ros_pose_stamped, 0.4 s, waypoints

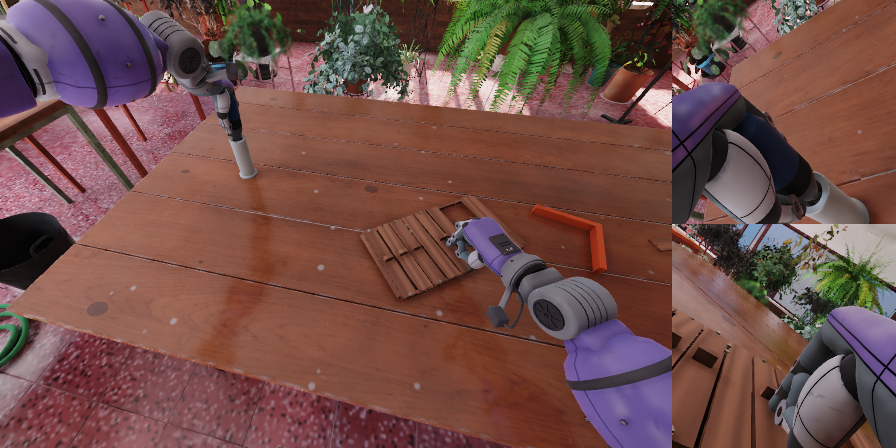R 551 -147 26, 48 27 -84, 73 42 54, 0, tips 21 44 81, 17 47 124, 7 44 75, -10 40 66. L 694 388 145, 2 2 -100, -96 -27 -2, 26, tips 14 -26 124, 21 -69 125, 4 -64 124, -12 -64 122. Base. Head 13 50. Camera 182 17 476, 63 14 -77, 22 -97 0
right_pose: {position: {x: 0.5506, y: -0.1468, z: 0.0265}, orientation: {x: 0.482, y: 0.829, z: 0.244, w: 0.144}}
right_gripper: {position: 0.0000}
right_thumb: {thumb_x: 0.0207, thumb_y: 0.0443, thumb_z: 0.0807}
right_index: {index_x: 0.0173, index_y: 0.0470, index_z: 0.1243}
right_middle: {middle_x: 0.0066, middle_y: 0.0436, middle_z: 0.0745}
right_ring: {ring_x: -0.0099, ring_y: 0.0399, ring_z: 0.0657}
left_pose: {position: {x: 0.6938, y: 0.3880, z: 0.1445}, orientation: {x: -0.795, y: 0.606, z: 0.001, w: 0.015}}
left_gripper: {position: 0.0255}
left_thumb: {thumb_x: 0.0139, thumb_y: -0.0259, thumb_z: 0.1240}
left_index: {index_x: 0.0208, index_y: -0.0687, index_z: 0.1253}
left_middle: {middle_x: 0.0038, middle_y: -0.0641, middle_z: 0.1240}
left_ring: {ring_x: -0.0120, ring_y: -0.0636, ring_z: 0.1219}
base: {forward: 0.0000, left: 0.0000, turn_left: 0.000}
head: {pan: 0.225, tilt: 0.874}

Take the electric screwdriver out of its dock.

right_pose: {position: {x: 0.5506, y: -0.1471, z: 0.0256}, orientation: {x: 0.482, y: 0.829, z: 0.245, w: 0.145}}
right_thumb: {thumb_x: 0.0207, thumb_y: 0.0444, thumb_z: 0.0807}
right_index: {index_x: 0.0173, index_y: 0.0483, index_z: 0.1249}
right_middle: {middle_x: 0.0066, middle_y: 0.0437, middle_z: 0.0737}
left_pose: {position: {x: 0.6950, y: 0.3874, z: 0.1592}, orientation: {x: -0.795, y: 0.606, z: 0.002, w: 0.012}}
left_gripper: {position: 0.0110}
left_thumb: {thumb_x: 0.0183, thumb_y: -0.0569, thumb_z: 0.1129}
left_index: {index_x: 0.0200, index_y: -0.0493, index_z: 0.1192}
left_middle: {middle_x: 0.0041, middle_y: -0.0602, middle_z: 0.1226}
base: {forward: -0.0001, left: -0.0001, turn_left: 0.000}
head: {pan: 0.223, tilt: 0.874}
